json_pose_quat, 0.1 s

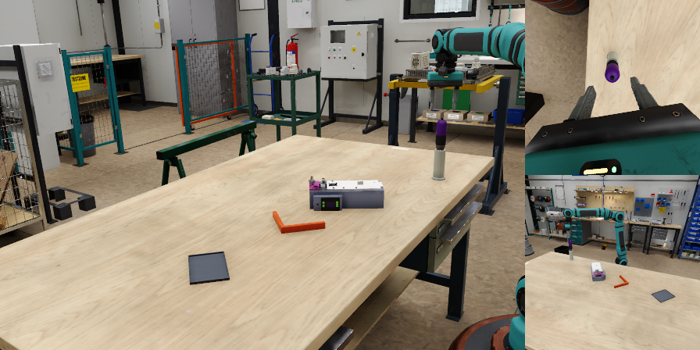R 421 -545 1028, 1 0 -100, 97 25 0, 62. Base. Camera 190 1312 1361, 44 -85 -30, -89 -45 -5
{"arm": {"position": [0.421, -0.545, 1.028], "rotation": [0.003, 0.612, 0.791, 0.001], "gripper": 0.062}, "base": [0.000, 0.000, 0.000]}

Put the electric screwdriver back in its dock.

{"done": true}
